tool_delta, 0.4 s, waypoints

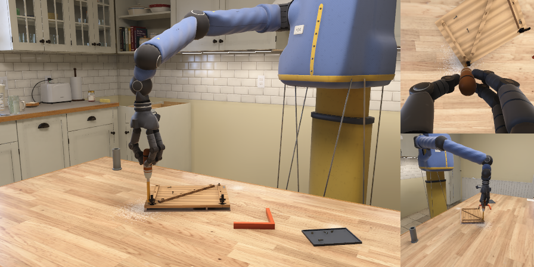R -189 333 1241, 5 100 0, 82 -4 -57, 18, tips 0 -24 175, 15 18 177, -15 13 176. Base. Camera 523, 0 19 98, 100 0 0

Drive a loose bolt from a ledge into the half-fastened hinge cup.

R501499503500500499486t500521491i500478490m500490496 B500500500
